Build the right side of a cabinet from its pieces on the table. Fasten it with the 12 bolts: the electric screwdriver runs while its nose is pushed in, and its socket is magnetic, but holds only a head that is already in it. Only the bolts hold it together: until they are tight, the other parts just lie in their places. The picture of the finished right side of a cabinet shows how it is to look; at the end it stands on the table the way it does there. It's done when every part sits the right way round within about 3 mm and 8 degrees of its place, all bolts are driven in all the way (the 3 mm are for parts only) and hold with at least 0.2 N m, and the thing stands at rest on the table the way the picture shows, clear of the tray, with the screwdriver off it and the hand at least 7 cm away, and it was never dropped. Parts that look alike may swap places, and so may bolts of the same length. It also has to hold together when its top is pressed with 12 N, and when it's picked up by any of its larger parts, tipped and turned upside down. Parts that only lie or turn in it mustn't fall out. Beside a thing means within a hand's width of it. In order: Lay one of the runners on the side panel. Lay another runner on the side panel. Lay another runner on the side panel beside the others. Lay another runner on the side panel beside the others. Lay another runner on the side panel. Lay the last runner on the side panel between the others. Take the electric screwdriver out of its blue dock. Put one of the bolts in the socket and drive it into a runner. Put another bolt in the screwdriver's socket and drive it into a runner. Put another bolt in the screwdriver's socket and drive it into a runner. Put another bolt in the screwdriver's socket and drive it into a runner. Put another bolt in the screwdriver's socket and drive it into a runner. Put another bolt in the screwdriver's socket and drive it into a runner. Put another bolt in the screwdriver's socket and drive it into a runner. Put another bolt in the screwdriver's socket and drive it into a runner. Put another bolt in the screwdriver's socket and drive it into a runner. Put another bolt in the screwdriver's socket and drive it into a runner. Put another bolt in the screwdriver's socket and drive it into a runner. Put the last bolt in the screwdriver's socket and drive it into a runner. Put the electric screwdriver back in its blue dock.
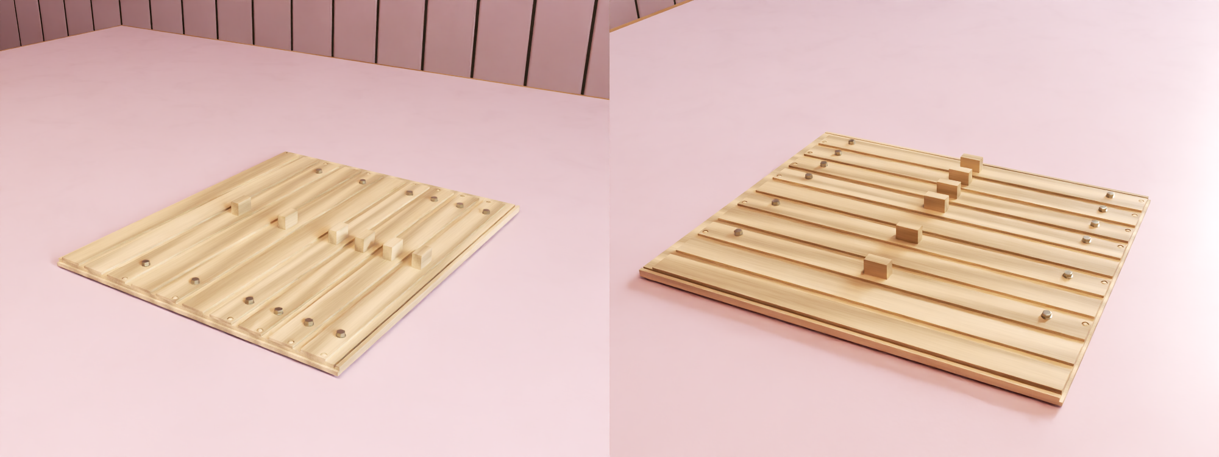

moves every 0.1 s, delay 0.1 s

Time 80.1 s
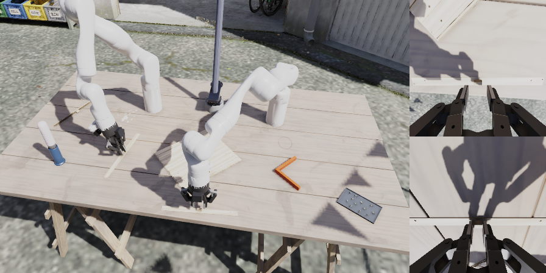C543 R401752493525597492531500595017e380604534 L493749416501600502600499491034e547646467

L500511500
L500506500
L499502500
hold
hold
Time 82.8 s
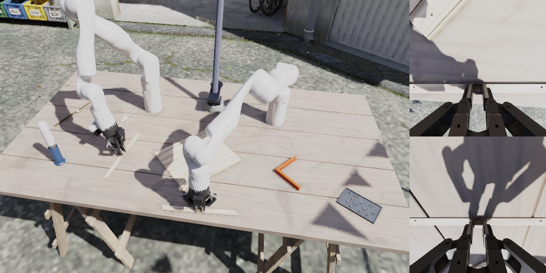C543 R401752493525597492531500595017e380604534 L493751416501600501600500492017e547646467

L499477505500494500500
L498478510500488500500
L497482514500481500500
L496488519501476500500e493478517
L497493522501472500500e486475523
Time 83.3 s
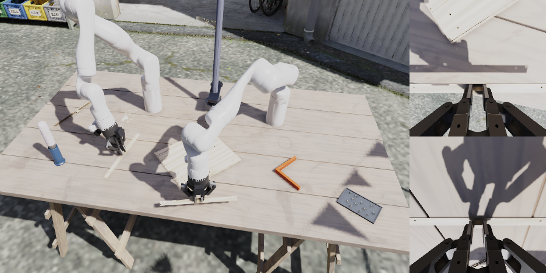C543 R401752493525597492531500595017e380604534 L491741422500600501598500518017e546636473

L497496524500470500500e481475528
L496498525500468499500e478477531
L496500526500467500500e475480534
L496500527500466500500e473482537
L496499526500466500500e472485537
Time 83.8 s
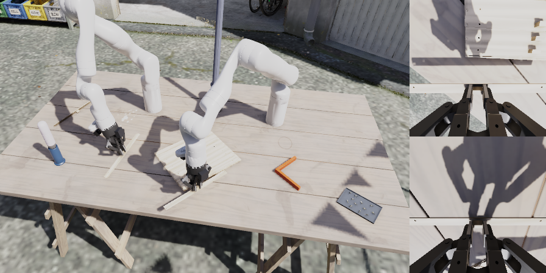C543 R401752493525597492531500595017e380604534 L489740436500600501571499570017e534624489

L495499524500469500500e473490536
L496500522500472500500e477493532
L497501521500473499500
L496500521500472499500
L496500522500472500500
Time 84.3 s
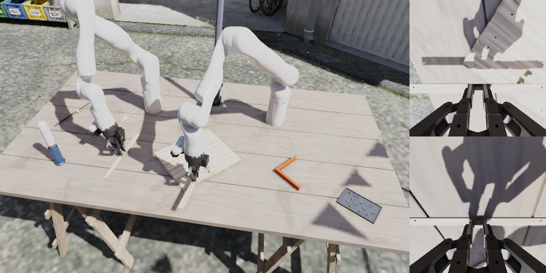C543 R401752493525597492531500595017e380604534 L487740447499600501524499597017e524620504

L497501523500473500500
L497500522499473500500
L497500522500472500500
L496501522500472500500
L496501522500472500500e489498523
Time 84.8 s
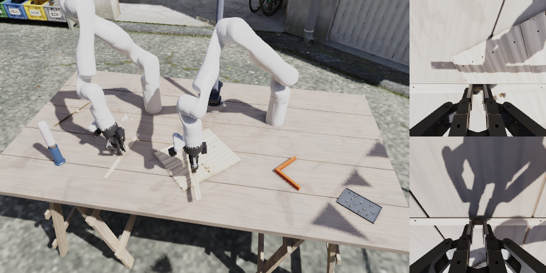C543 R401752493525597492531500595017e380604534 L486740459499600500473500596017e520617515

L495500522500473500500
L496500522500473500500
L496500522500472500500
L496500522500472500500
L496499521500472499500
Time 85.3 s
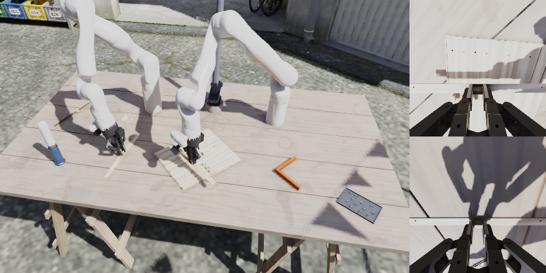C543 R401752493525597492531500595017e380604534 L483740470499600499429500570017e516616527

L497500521501472499500e491501524
L496500522500473500500
L498501521500473500500
L497500521500472500500e492503527
L497500522500471500500e485510535
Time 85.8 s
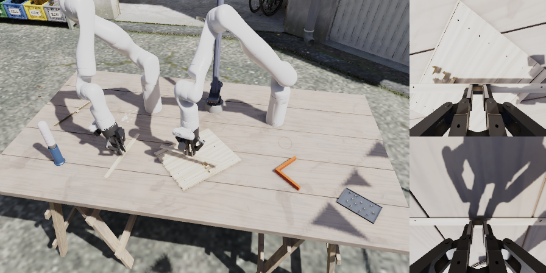C543 R401752493525597492531500595017e380604534 L482740481499600499403500526017e512616540

L496501525501469500500e479519543
L495501526501467500500e477526548
L495501526500466499500e478531549
L495503526500468499500e481532545
L497505523500472500500e488524533
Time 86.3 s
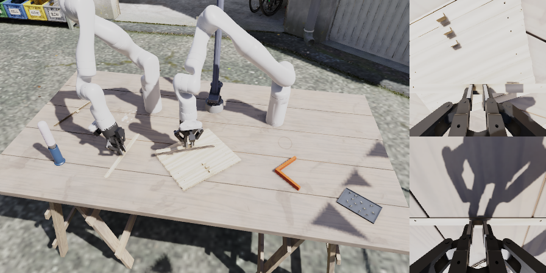C543 R401752493525597492531500595017e380604534 L480740495500600499406500467017e502629564

L498509518501477500500
L499513512501484500500
L499516507500491500500
L500515503500496500500
L500512501
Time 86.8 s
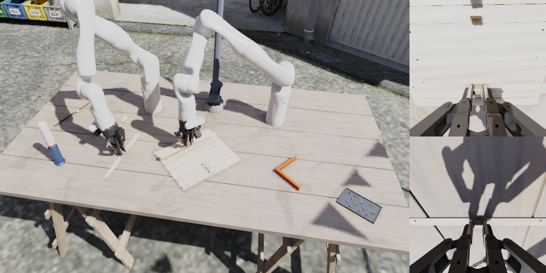C543 R401752493525597492531500595017e380604534 L479747501500600499417500444017e499635571

L500508499500499500500
L500504500
hold
hold
hold
hold
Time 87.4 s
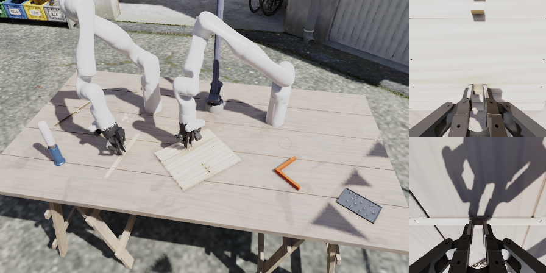C543 R401752493525597492531500595017e380604534 L479749501500600499418500443017e498636570

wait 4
L500502500
L500504500e498505501
L500505500
L500503501
L501503500
hold
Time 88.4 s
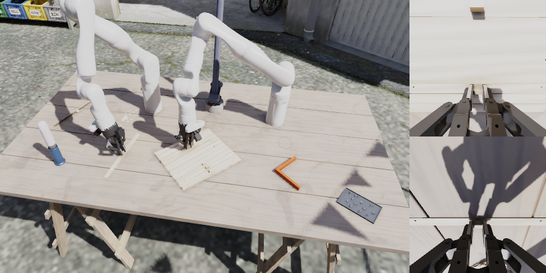C543 R401752493525597492531500595017e380604534 L479750501500600499418500443017e497638570

hold
L500500500500500500515
L500500500500500500510
hold
hold
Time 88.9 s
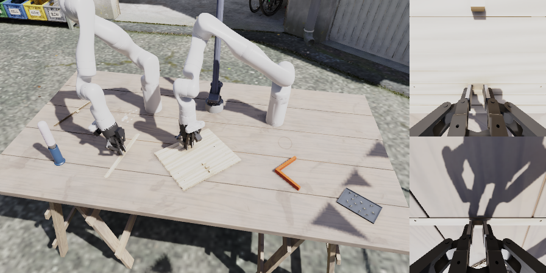C543 R401752493525597492531500595017e380604534 L479751501500600499418500443026e497638570

hold
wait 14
R500499500
R500498500 L499499500
R500494500 L500495500
R500488500 L501489499
